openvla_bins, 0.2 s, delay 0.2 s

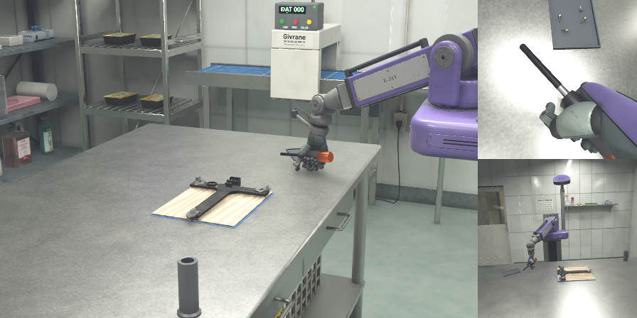R 201 43 2133, -46 85 -24, 36 43 83, 0, tips 41 61 104, 19 31 73, 6 28 74, -8 25 70, -20 27 70. Base. Camera 652, -1 -96 -28

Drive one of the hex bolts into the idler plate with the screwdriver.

125 122 133 116 148 145 0 126 130 128 127 128 128 128 128 128 128 128 128 128 128 128 128 128 128
